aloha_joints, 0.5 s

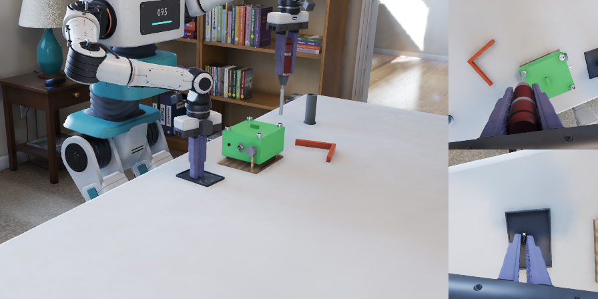R joints 75 48 -94 107 -104 79 -99, 424 -211 19, 0 0 -100, 34 94 0, 10. L joints 112 13 -102 66 -68 93 -146, 538 74 277, 0 0 -100, -29 -96 0, 34. Torso joints 336. Camera 1226 -1449 615, -47 81 -34, 86 51 3
[1.953, 0.231, -1.774, 1.145, -1.188, 1.629, -2.550, 0.26, 1.316, 0.836, -1.649, 1.866, -1.812, 1.370, -1.734, 0.08, 0.336]

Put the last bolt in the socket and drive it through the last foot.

[1.954, 0.230, -1.773, 1.143, -1.188, 1.631, -2.551, 0.00, 1.307, 0.832, -1.652, 1.847, -1.819, 1.359, -1.745, 0.08, 0.336]
